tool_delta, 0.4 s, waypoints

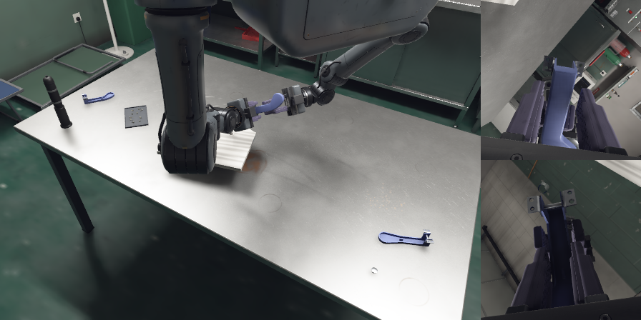R 97 662 979, -93 5 -37, 26 80 -54, 24. L 53 669 969, 48 38 79, -26 -80 55, 37. Base. Camera 900, 1 68 74, 100 -1 0

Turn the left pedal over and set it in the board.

R500500500500500500476 L500500510500500500500 B500500500
